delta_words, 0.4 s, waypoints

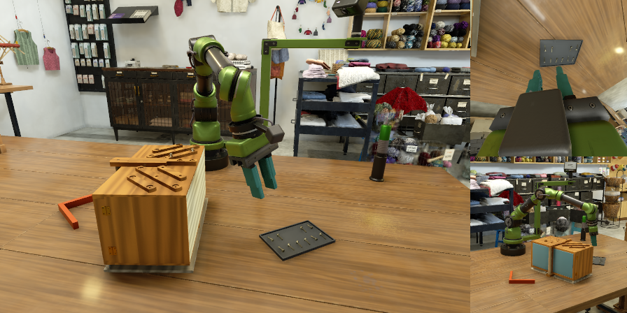R 63 258 547, 28 96 2, 72 -23 66, 31. Camera 400, 0 33 95, 100 -1 0

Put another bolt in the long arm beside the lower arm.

R right 52 down 92 near 36 tipnear 7 cw 7 tipleft 11
